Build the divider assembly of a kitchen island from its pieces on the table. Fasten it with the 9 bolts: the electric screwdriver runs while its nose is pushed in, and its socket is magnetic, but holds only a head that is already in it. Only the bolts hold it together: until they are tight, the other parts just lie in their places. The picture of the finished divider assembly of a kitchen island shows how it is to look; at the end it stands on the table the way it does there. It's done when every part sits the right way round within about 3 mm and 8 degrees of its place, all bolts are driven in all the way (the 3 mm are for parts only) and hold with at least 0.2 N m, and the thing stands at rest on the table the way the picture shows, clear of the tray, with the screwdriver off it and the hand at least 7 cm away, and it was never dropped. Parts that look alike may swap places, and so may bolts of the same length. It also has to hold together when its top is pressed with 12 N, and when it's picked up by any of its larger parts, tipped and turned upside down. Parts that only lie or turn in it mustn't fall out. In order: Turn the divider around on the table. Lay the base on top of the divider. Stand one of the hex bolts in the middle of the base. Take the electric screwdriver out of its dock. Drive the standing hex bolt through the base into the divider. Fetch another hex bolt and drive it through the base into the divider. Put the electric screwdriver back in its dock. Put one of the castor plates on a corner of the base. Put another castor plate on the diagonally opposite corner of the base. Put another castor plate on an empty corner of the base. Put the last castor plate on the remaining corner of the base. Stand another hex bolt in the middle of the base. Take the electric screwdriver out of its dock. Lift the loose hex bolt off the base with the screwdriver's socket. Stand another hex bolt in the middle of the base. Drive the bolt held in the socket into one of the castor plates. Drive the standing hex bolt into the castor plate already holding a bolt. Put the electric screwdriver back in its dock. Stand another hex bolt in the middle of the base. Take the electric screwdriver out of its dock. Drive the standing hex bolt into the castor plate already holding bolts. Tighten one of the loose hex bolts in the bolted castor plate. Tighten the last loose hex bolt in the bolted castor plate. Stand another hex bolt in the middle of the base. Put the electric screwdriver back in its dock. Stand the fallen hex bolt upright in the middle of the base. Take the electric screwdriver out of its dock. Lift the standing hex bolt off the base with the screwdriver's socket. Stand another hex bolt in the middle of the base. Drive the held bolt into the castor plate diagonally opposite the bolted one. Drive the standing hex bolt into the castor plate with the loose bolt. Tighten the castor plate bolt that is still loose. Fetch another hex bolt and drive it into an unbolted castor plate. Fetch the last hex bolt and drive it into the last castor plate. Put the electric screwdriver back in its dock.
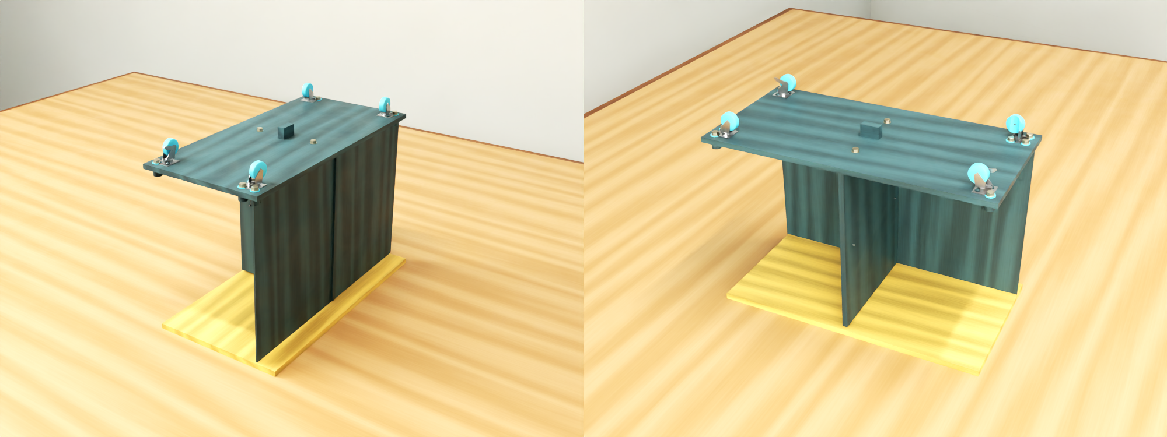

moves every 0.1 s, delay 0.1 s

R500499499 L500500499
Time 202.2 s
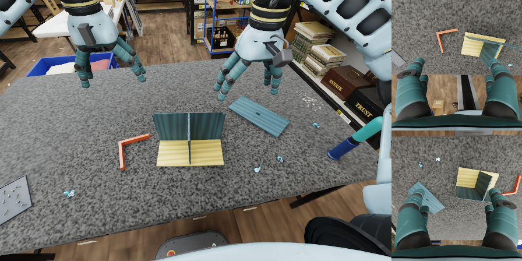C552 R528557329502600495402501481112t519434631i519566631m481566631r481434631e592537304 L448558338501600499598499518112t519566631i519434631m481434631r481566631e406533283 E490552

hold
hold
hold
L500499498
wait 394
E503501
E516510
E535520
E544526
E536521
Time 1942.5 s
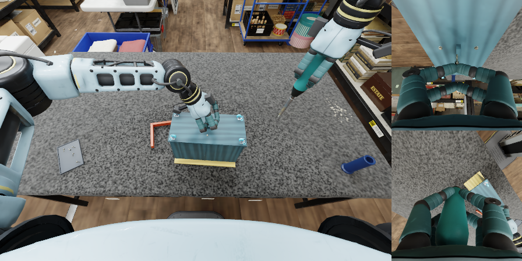C558 R569567333505600500430503429006t522489628i519511629m481504626r481492627e614538275 L518613329554584495508500600000t519505609i519494609m481494609r481506609e418547303 E500558

L506499500501498499500
hold
hold
hold
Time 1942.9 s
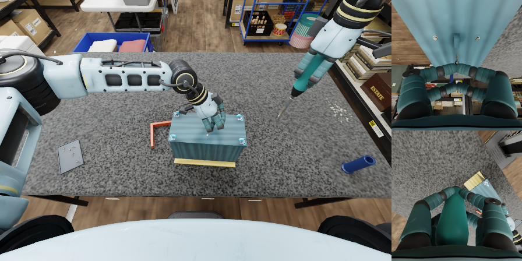C558 R569567333505600500430503429006t522489628i519511629m481504626r481492627e614538275 L522613330556583497506499600000t519505609i519494609m481494609r481506609e420547304 E500558

hold
hold
hold
hold
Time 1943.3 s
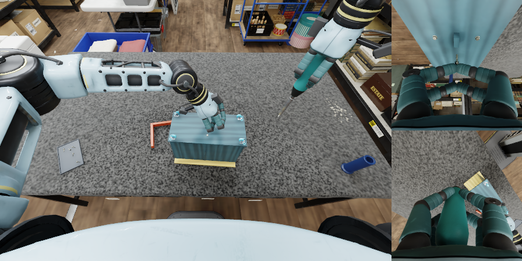C558 R569567333505600500430503429006t522489628i519511629m481504626r481492627e614538275 L522613330556583498506499600000t519505609i519494609m481494609r481506609e420547304 E500558

hold
hold
hold
hold
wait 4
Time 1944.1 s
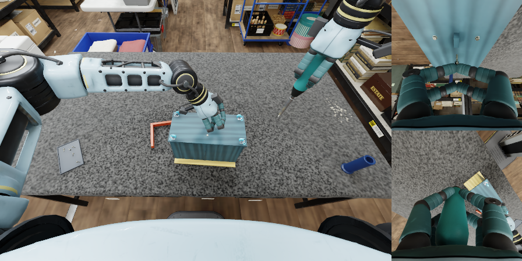C558 R569567333505600500430503429006t522489628i519511629m481504626r481492627e614538275 L522613330556583498506499600000t519505609i519494609m481494609r481506609e420547304 E500558

hold
hold
hold
hold
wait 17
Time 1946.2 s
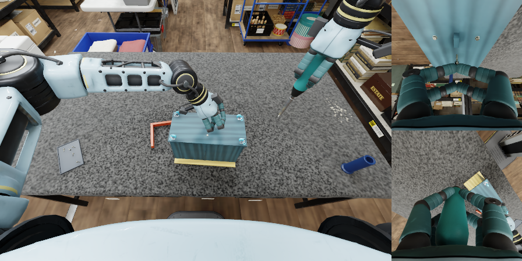C558 R569567333505600500430503429006t522489628i519511629m481504626r481492627e614538275 L522613330556583498506499600000t519505609i519494609m481494609r481506609e420547304 E500558

hold
hold
hold
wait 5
L499500498500500499500
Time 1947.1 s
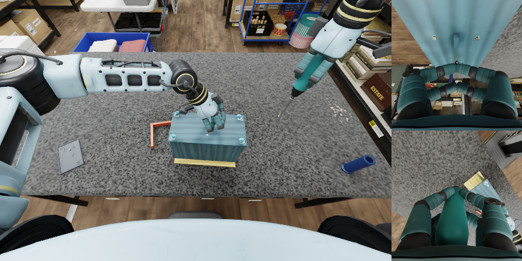C558 R569567333505600500430503429006t522489628i519511629m481504626r481492627e614538275 L522613330556583498506499600000t519505609i519494609m481494609r481506609e420547304 E500558

L500501498499501492500
L501504497498501482500
L501506497498501474500
L500507498498500470500
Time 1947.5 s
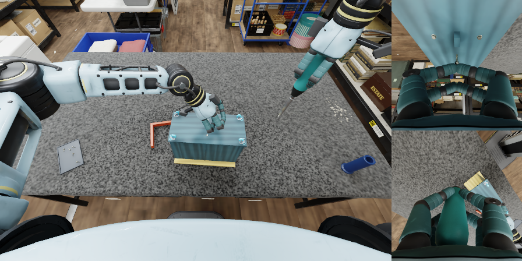C558 R569567333505600500430503429006t522489628i519511629m481504626r481492627e614538275 L523614329564577496507500600000t519505609i519494609m481494609r481506609e418550303 E500558

L497506499499499476500
L493505499500499485500
L492503499
L492499499500500499500
